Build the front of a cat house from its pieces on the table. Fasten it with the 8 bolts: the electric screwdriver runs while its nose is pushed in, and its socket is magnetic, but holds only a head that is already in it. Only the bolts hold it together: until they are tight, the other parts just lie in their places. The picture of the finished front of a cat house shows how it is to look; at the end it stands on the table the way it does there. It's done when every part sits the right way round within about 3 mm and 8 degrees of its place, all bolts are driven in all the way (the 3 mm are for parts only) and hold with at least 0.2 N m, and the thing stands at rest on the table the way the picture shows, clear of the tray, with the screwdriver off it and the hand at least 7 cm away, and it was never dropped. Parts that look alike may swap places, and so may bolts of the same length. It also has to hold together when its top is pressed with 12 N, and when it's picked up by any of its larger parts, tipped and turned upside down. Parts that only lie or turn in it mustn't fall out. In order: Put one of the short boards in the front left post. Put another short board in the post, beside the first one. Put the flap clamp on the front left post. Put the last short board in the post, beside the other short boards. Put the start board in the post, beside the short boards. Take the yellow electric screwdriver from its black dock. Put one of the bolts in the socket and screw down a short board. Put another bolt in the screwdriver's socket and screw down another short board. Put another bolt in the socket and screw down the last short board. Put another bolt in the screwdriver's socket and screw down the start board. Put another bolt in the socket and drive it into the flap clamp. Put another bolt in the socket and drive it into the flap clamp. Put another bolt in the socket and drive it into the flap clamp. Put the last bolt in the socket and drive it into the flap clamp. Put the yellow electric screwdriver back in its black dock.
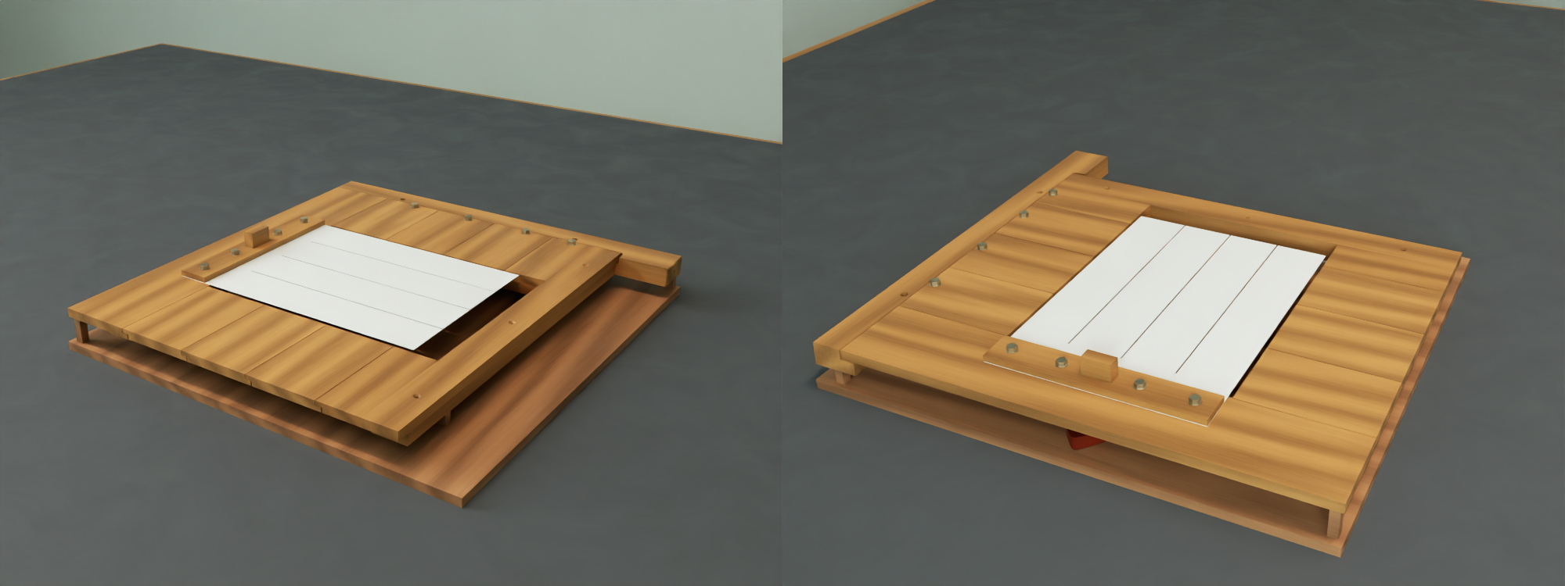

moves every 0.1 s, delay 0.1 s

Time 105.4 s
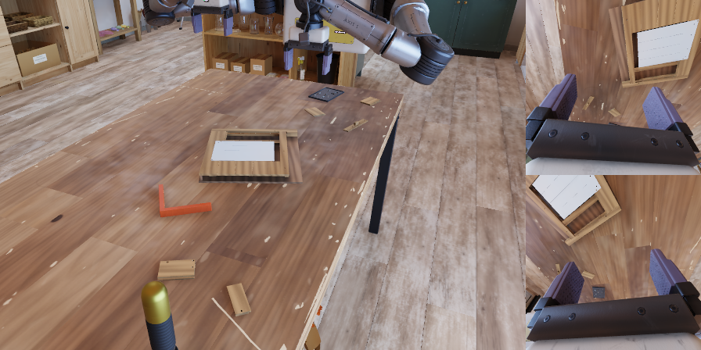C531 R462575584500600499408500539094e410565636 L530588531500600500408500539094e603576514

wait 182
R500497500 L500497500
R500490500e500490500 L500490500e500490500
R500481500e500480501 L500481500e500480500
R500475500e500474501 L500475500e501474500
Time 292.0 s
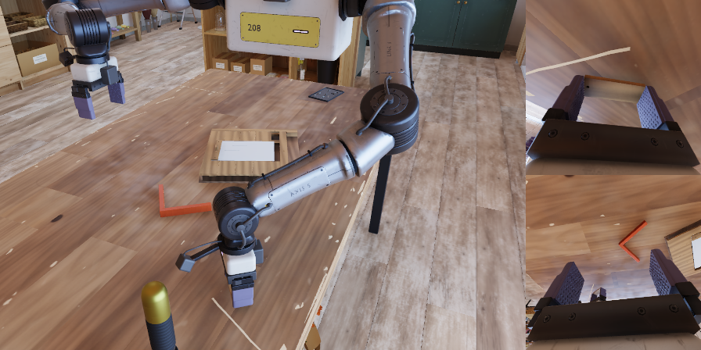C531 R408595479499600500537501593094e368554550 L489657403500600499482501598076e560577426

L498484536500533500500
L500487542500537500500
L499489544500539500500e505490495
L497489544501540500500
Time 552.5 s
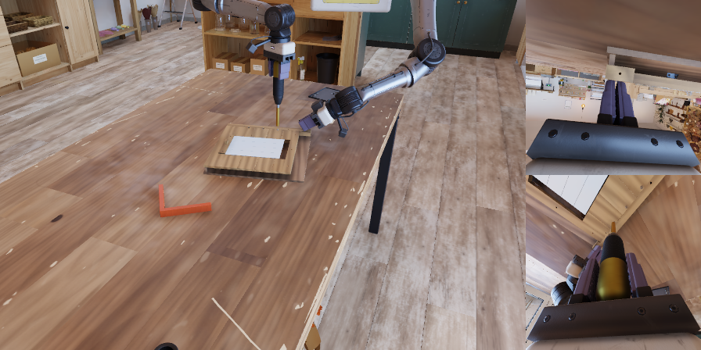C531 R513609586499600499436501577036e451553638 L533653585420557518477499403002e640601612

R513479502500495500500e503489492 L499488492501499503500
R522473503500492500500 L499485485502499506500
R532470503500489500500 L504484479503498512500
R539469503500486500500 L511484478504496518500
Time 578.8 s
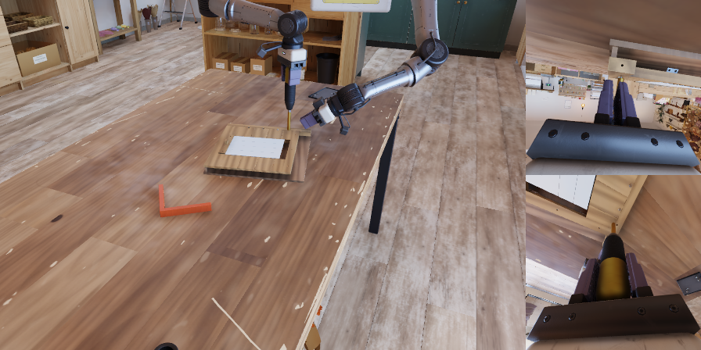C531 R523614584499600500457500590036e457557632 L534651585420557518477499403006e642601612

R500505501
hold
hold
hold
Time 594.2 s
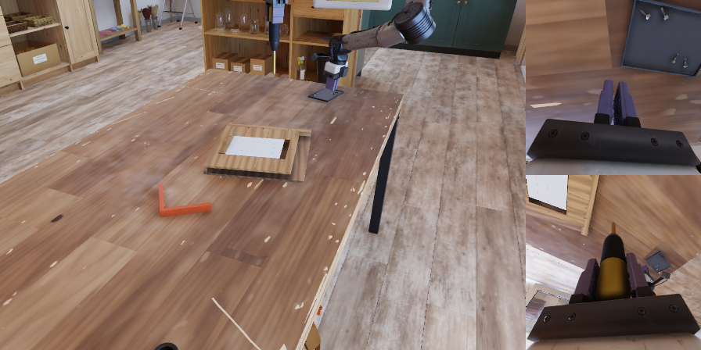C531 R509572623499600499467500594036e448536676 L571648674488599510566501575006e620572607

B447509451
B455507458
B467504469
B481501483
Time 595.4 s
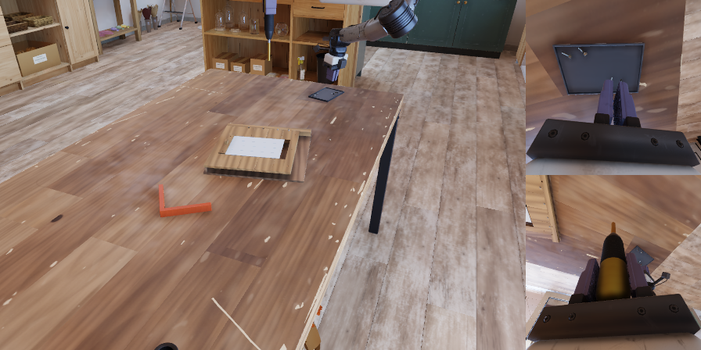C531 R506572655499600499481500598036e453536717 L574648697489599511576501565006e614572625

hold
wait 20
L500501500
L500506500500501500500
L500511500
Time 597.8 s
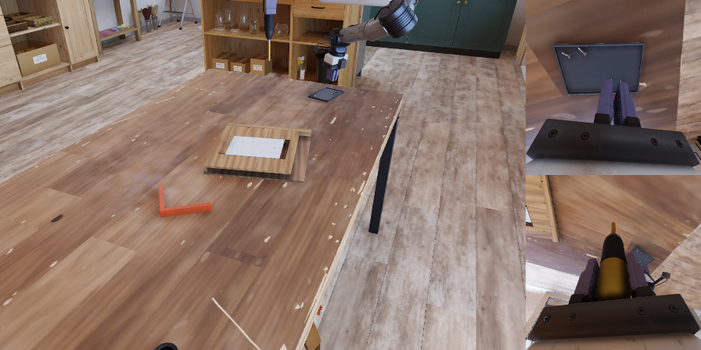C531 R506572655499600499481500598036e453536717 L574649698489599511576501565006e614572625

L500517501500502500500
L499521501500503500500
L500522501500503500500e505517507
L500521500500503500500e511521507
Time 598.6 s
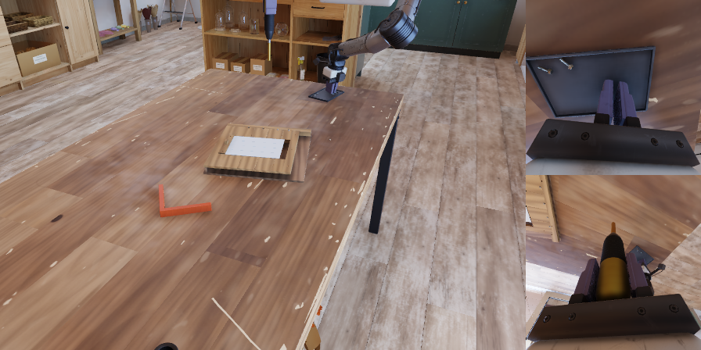C531 R506572655499600499481500598036e453536717 L574663698490599512580501560006e618583629

L500502500
L500502500500500500497
hold
hold
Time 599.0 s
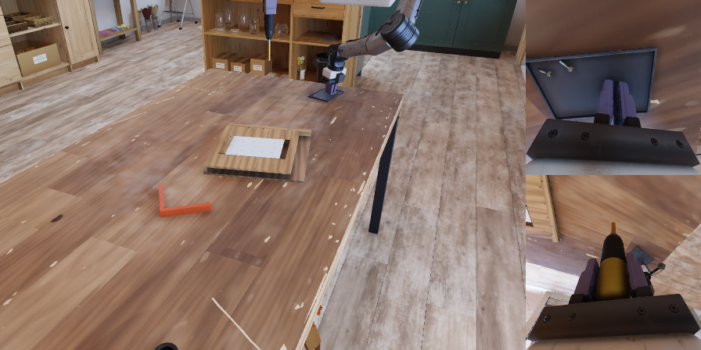C531 R506572655499600499481500598036e453536717 L574664698490599512580501560006e619584629

L500502500500500500509
hold
L499502499500500500497
hold
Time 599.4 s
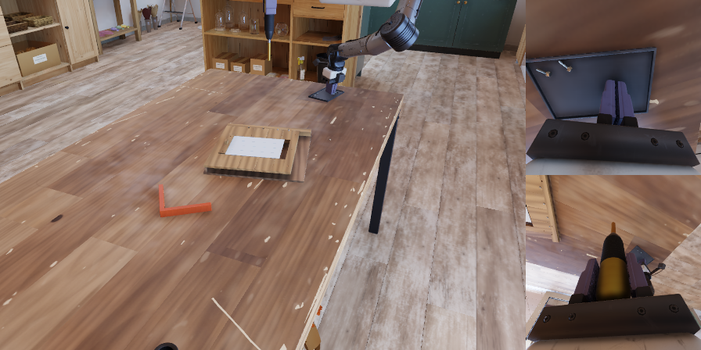C531 R506572655499600499481500598036e453536717 L575664698491599512580500560002e619584629

hold
L499502499500500501497
hold
hold
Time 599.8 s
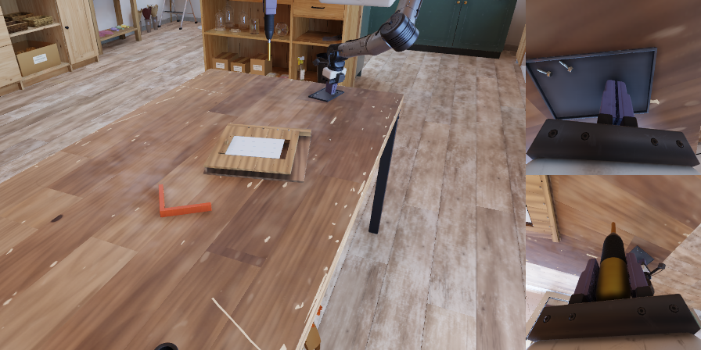C531 R506572655499600499481500598036e453536717 L574664698490599512580501560001e619584629

hold
hold
L500502500500500500509
hold
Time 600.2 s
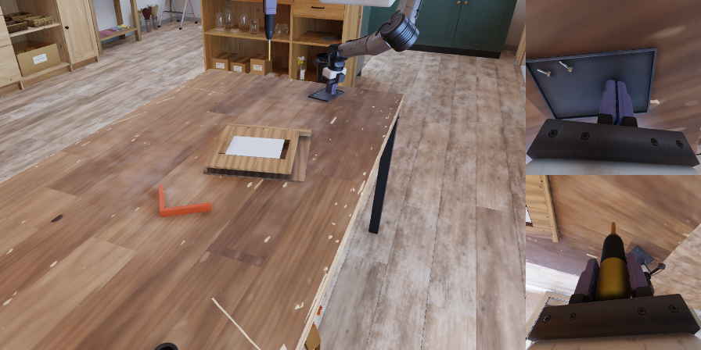C531 R506572655499600499481500598036e453536717 L574664698490599512580501560001e619584629

hold
L500502500500500500509
hold
hold
hold
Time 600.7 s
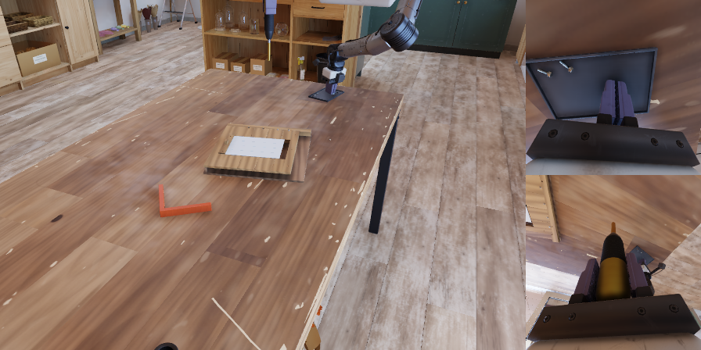C531 R506572655499600499481500598036e453536717 L574664698490599512580501560002e619584629

hold
hold
hold
L500502500500499500509
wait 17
L501499500
L501494500
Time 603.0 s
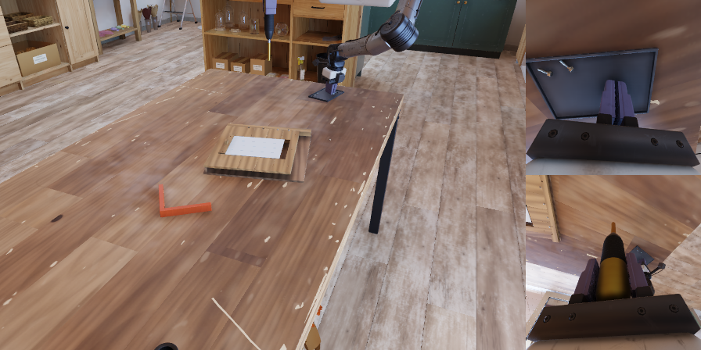C531 R506572655499600499481500598036e453536717 L574664698490599511580501560002e619584629

L500487494498504499500
L500481485494508496500
L497480474487513493500
L493481464481519490500e469464499
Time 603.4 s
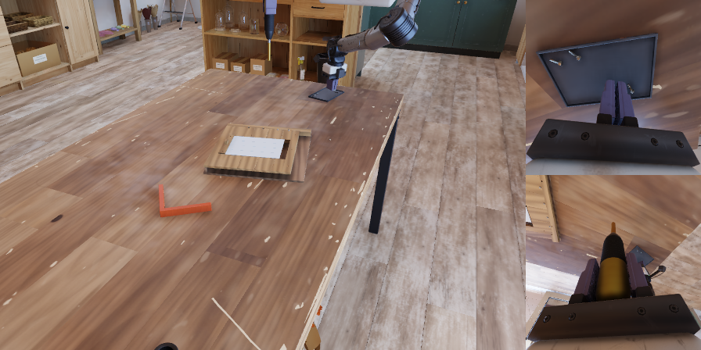C531 R506572655499600499481500598036e453536717 L574656692497600502586502550002e613575627

L487482459476523490500e473473503
L481483457474524491500e481488506
L477484459472525493500e489502508
L473484462472525496500e486500509
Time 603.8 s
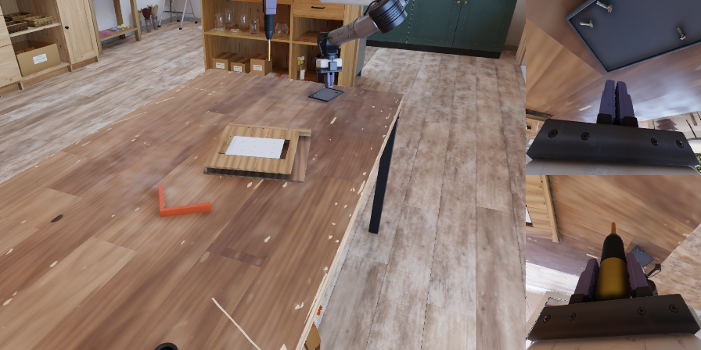C531 R506572655499600499481500598036e453536717 L567649673504593464599502516002e605569628

L468486467471525499500e482498511
L462488470471526502500e484502513
R500498500500504500500 L458489476472526505500e491509512
R500499500500511500500 L454489481473525507500e495516512
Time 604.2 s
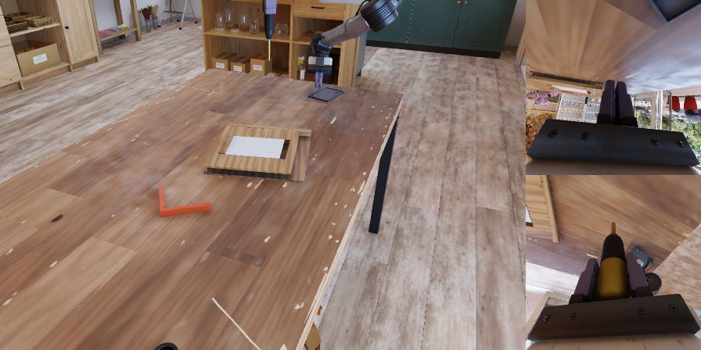C531 R506572655499600499483500599036e453536717 L551643659483570431597501477002e599569633

R500498500500520500500 L450491486474524510500e496518512
R499496501500529500500 L447493491476524512500e496518513
R499499501500531500500 L447494495479523513500e498519514
R500506501500528500500 L448496497481522513500e501521514
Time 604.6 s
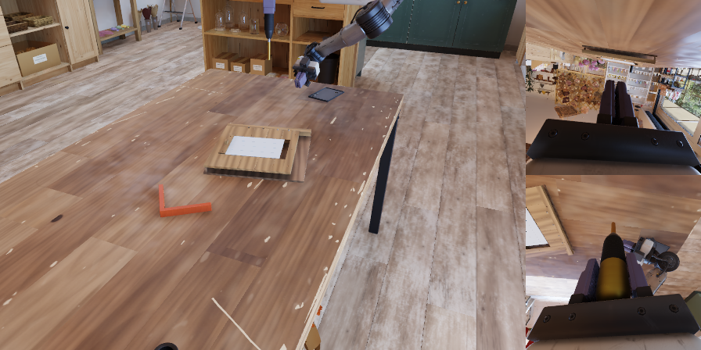C531 R506572655499600500522500598036e453535717 L529639654448538423583501445002e597577639

R500514500500519500500 L450499500483520514500e502525516
R500520500500510500500 L452500502485518514500e502526519
R499520501500504500500 L461500503489515511500e502522517
R499515501 L473501502493510507500e502516514
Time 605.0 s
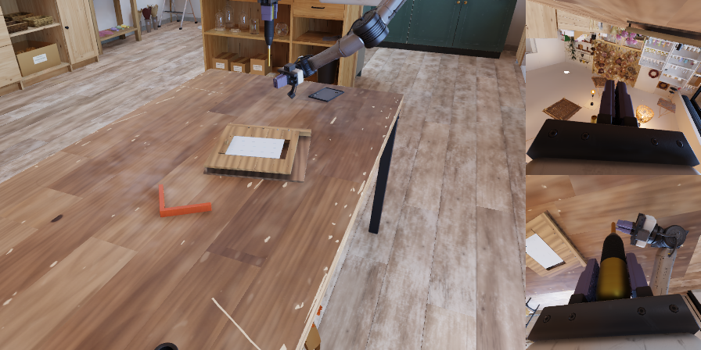C531 R506580656499600501540500591036e453539717 L508639654425510434566500425002e597587646

R500508500 L486501501497506504500
L494500501
hold
hold
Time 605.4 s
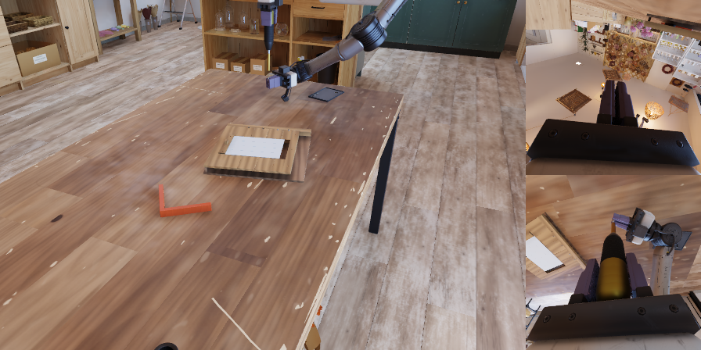C531 R506582656499600500540500592036e452540718 L505639654422505438562500422002e597589648

hold
hold
hold
hold
hold
hold
L500500500
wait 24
R500502500
R499505500
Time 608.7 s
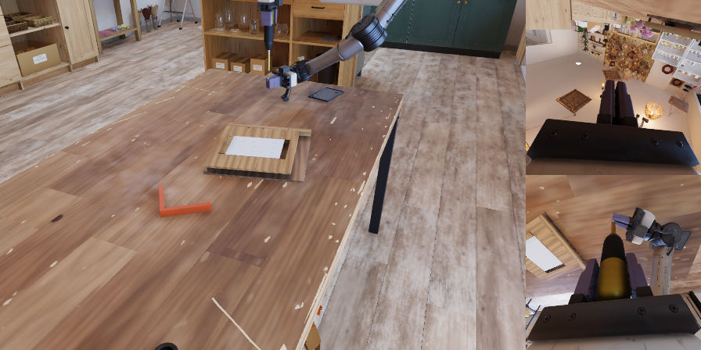C531 R506583656499600500540500592036e452540718 L505639654422505438562500422002e597589648

R500509500
R501512499
R501511499
R500506500
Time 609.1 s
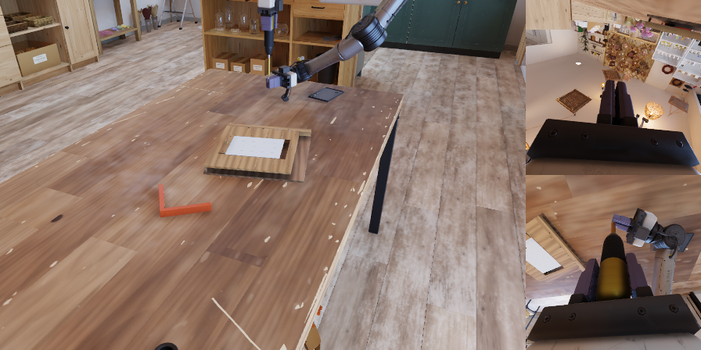C531 R506588656499600501540500592036e453542717 L505639654422505438562500422002e597589648

R499503500
R499503500
R499503500
R500502500
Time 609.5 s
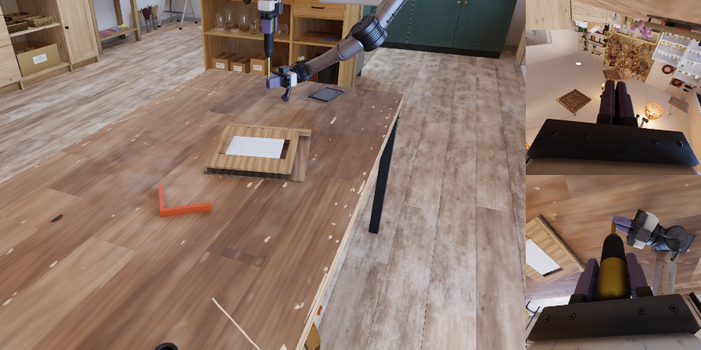C531 R506590656499600501540500592036e453543718 L505639654422505438562500422002e597589648

R500502500 L500499500499500500500
R500502500500499500500
R500502500500483500500
R500501500500463500500 L499498500
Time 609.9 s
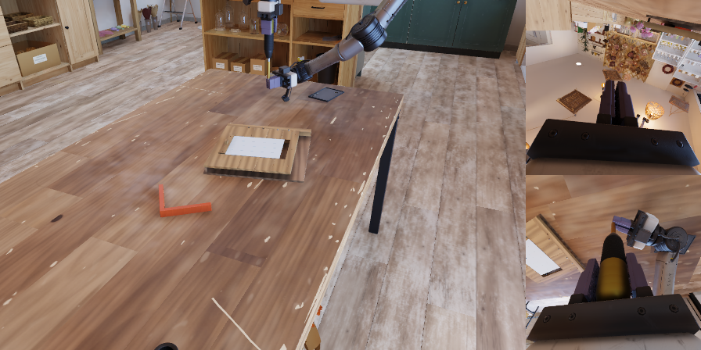C531 R506590656499600500530500595036e453543718 L505639654422505438562499422002e597589648

R500500500500452500500
R500500501500450500500e499497501
R500501501500455500500 Le502502500
R500500501500462499500
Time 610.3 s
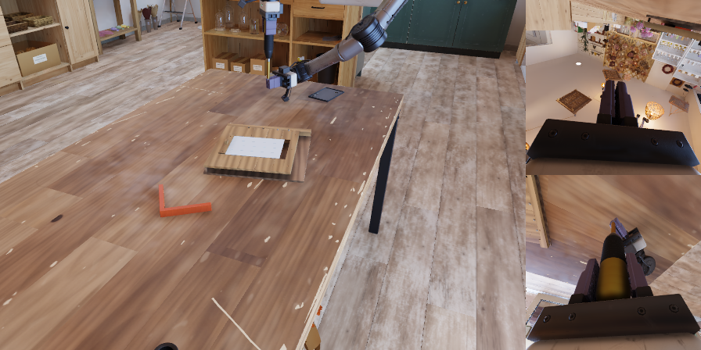C531 R505590656498600499460500592036e452542718 L505639654422505438562499422002e597590648

R500500500500488499500
R500502500500518499500
R501501499500538500500
R501501499500546500500
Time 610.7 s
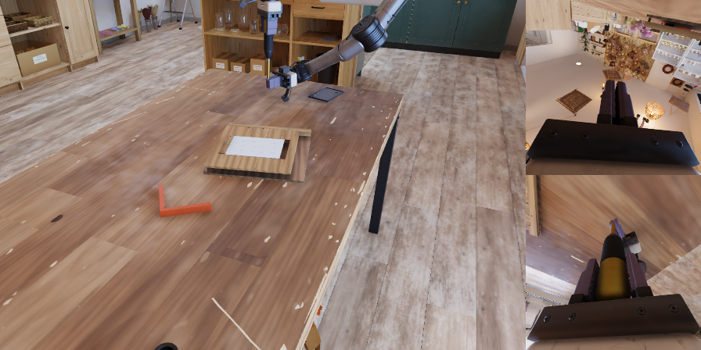C531 R506590656498600499475500597036e453542718 L505639655422505438562499422002e598590649

R500501499500549499500
R499500500500550499500
R499500500500551499500
R499500499500550500500
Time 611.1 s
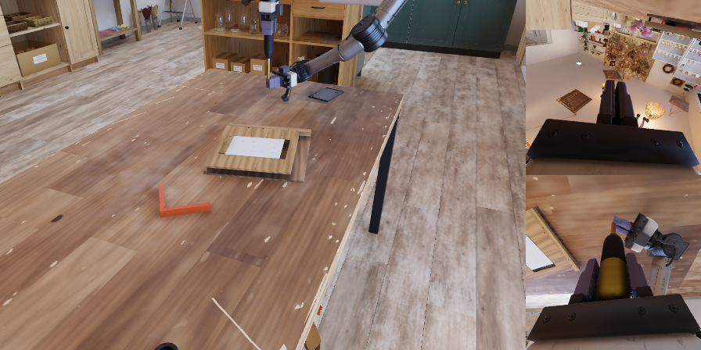C531 R505591656499600501548500588036e453544718 L505639654422505438562499422002e598590648

R499500499500547500500
R499500499500543500500e500499499
R500500499500528500500
R500499500
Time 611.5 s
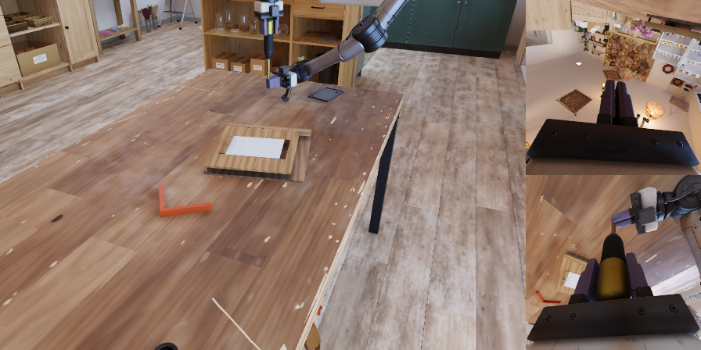C531 R505591655500600502589499545036e453544718 L505639654422505438562499422002e598590648

hold
R500500500500500500500
hold
hold
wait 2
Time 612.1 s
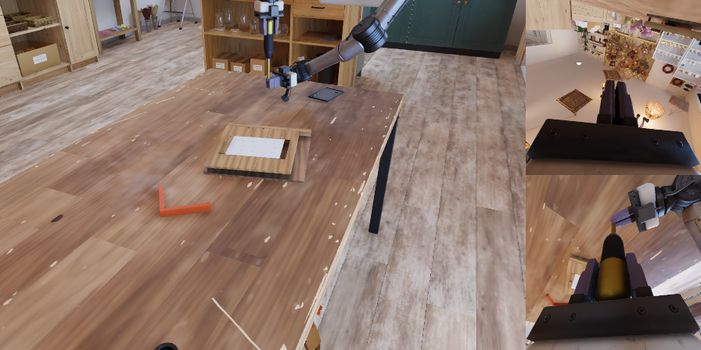C531 R505591655499600502590500544036e453544718 L505639654422505438562499422002e598590648

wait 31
L500500500500500500514
R499498500 L500500501500500500510
Le505505504
R500498500 L500500501
Le505505502
R500499500
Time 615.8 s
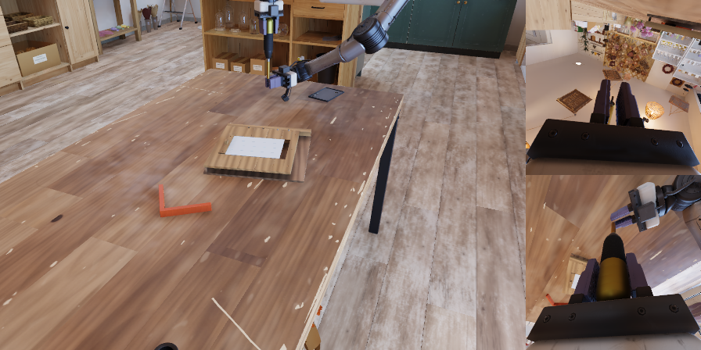C531 R505591655499600502590500544036e453543718 L505639655422505438562499422012e599592649

R500495500
R500488500
R500479500 L501499501
R499469500 L504499503e505504500
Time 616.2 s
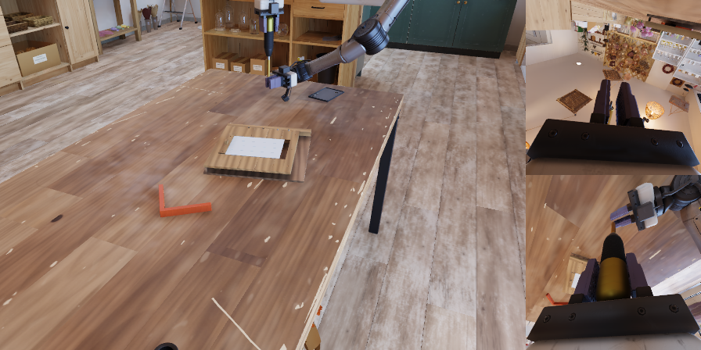C531 R505586656499600502590500544036e453542718 L505639655422505438562499422012e600592649

R500466501 L508500505502499501497e511510500
R501469500 L512502508505498501509e517515500
R501478500 L517504509511497502500
R501489500 L522506508519494504497
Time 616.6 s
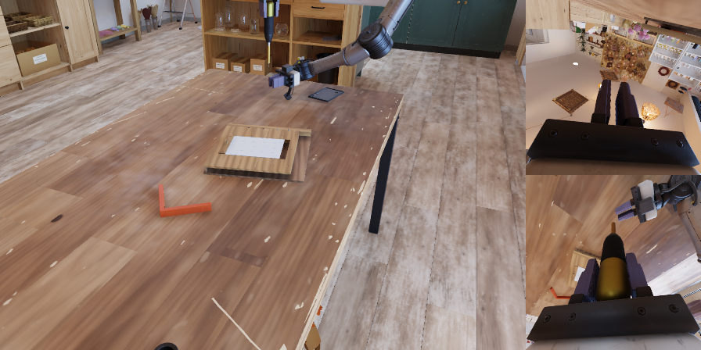C531 R506573656500600502590500544036e453536717 L510640658423510436564507424011e606598649

L524507507527490505500
L526508508532488506500
L527508509533486507509
L528508509533484506500
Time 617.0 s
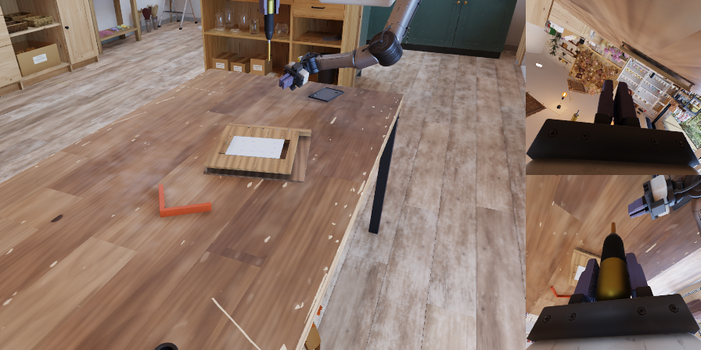C531 R506573656500600501590500544036e453536717 L522643662433533433573544448006e618605650

L529509511532484506500
L530510513532483506500
L532510516532481505500
L532509519531479504497
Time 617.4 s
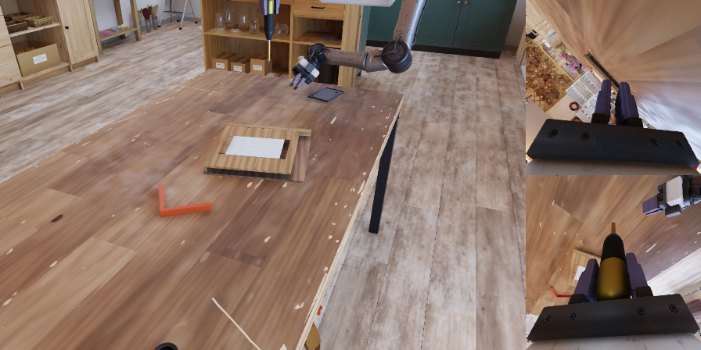C531 R506573656500600501590500544036e453536717 L535647668446560441575566497010e631615656

L532508521530479503500
L533507522529478502500
L534506521528477501509e527515526
L535505523528476500500
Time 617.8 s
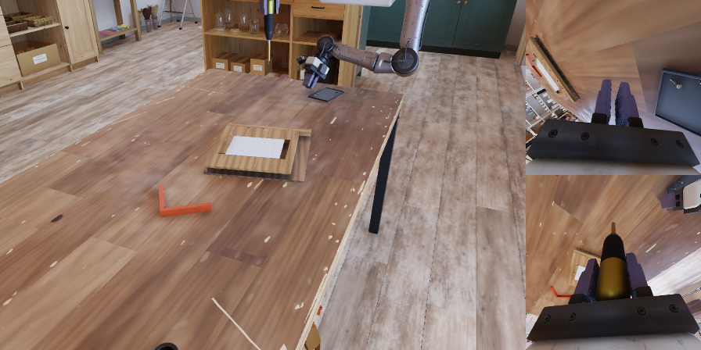C531 R506573656500600502590500544036e453536717 L550651678460581457564558550005e643622668

L535503524528475499503
L535503525527475497500
L536503526525475495500e524508533
L537502527524475494500e524505528
